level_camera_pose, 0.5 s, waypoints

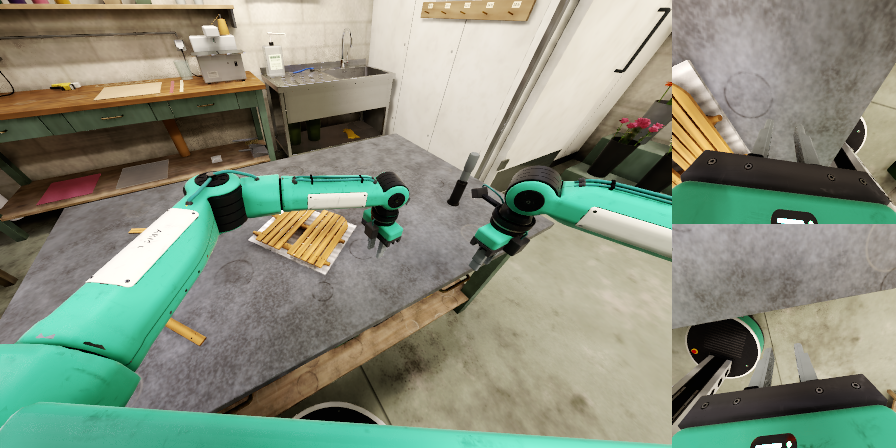R 350 442 329, 0 100 0, 89 0 45, 30. L 117 518 431, -5 100 -3, 53 0 -85, 30. Base. Camera 594, 0 69 72, 100 0 0
R588610332500600500589500545030 L529630358495600497553500415030 B500500500

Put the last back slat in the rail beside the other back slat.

L528626358495600496554500416040
